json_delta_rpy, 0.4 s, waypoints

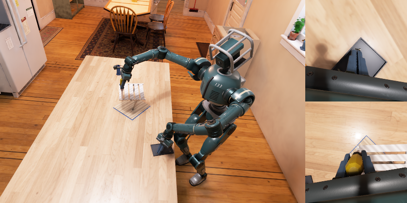R 620 -389 271, 29 -5 -96, -18 -98 0, 28. L 539 102 18, 42 12 -90, 27 -96 0, 2. Base. Camera 1070 781 1180, -41 -65 -64, -88 47 9

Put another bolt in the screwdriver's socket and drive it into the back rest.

{"right": {"position": {"x": 0.1, "y": 0.0, "z": -6.5}, "rotation": {"roll": 0.2, "pitch": 0.3, "yaw": 0.0}, "grip": 0.13}, "left": {"position": {"x": 0.3, "y": -0.3, "z": -0.2}, "grip": 0.00}, "base": {"forward": -0.1, "left": -0.2, "turn_left": 0.0}}
